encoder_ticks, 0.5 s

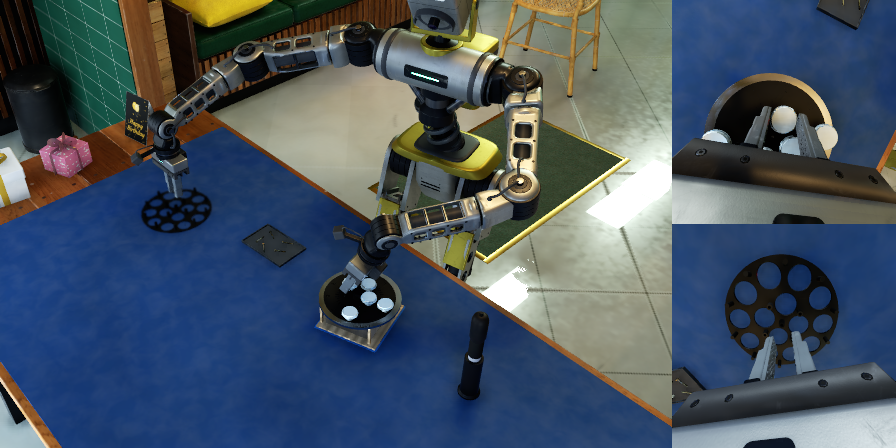R joints 70 61 -90 47 -85 71 -2, 458 -562 67, 0 0 -100, -23 -97 0, 23. L joints 70 27 -86 75 -88 62 -45, 512 51 91, 2 -42 -91, -100 -3 0, 36. Torso joints 431. Base. Camera 1542 733 1280, -63 -44 -64, -57 82 -1
2846,2742,1024,2581,1085,2854,2027,23,2848,2357,1067,2904,1050,2751,1531,36,431,0,0,2048

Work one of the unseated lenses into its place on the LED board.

2845,2742,1024,2580,1085,2853,2027,23,2862,2375,1033,2951,1010,2699,1684,33,431,0,0,2048
